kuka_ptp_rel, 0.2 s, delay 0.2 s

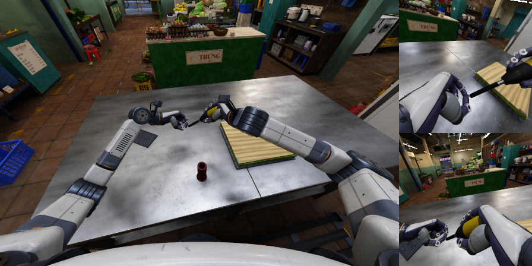R joints 56 41 -60 124 27 -64 103, 557 -31 225, 26 68 -69, 96 -23 13, 27, tips 16 24 124, 24 66 125, 6 66 125, -10 43 56, -22 42 51. L joints 35 26 -27 92 72 -64 30, 589 60 128, -24 -74 -63, -96 26 6, 0, tips 18 -41 107, 19 -53 108, 6 -45 65, -10 -42 57, -21 -41 52. Torso joints 646. Base. Head 0 48. Camera 129 0 596, 67 0 -74, 0 -100 0

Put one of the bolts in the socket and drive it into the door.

R: PTP_REL {A1 -0.02, A2 0.03, A3 0.01, A4 -0.06, A5 0.04, A6 0.09, A7 -0.03}
R: GRIP(11.7)
L: PTP_REL {A1 -0.51, A2 0.41, A3 0.12, A4 1.05, A5 -0.08, A6 -0.05, A7 0.53}
L: GRIP(0.5)
